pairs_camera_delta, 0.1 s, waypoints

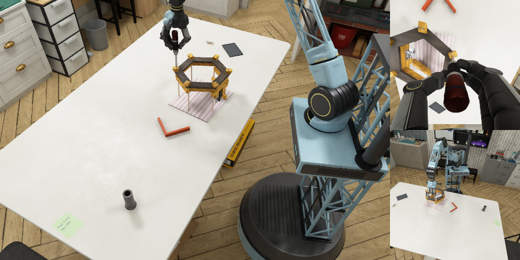R -93 -425 1513, -6 67 74, -91 -33 23, 14, tips 0 -23 174, 30 11 175, 0 14 177, -30 95 176. Base. Camera 1154, 0 -68 -73

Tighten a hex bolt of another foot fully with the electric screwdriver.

position x=+0 y=+1 z=+2 rotation rx=+0.7 ry=+0.3 rz=-0.3 grip=-13 thumb thumb_x=+0 thumb_y=+20 thumb_z=-9 index index_x=+0 index_y=-15 index_z=-7 middle middle_x=+0 middle_y=-17 middle_z=-7 ring ring_x=+0 ring_y=+0 ring_z=+0 | base forward=+0 left=+0 turn_left=-0.1
